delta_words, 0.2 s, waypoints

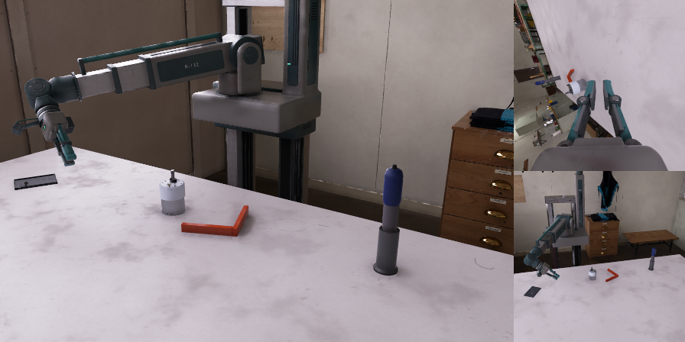R -498 404 1235, 50 62 -60, -45 78 44, 13. Base. Camera 515, 0 34 94, 100 0 0

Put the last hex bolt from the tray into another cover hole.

R left 33 down 6 away 15 tipaway 2 ccw 6 tipleft 11
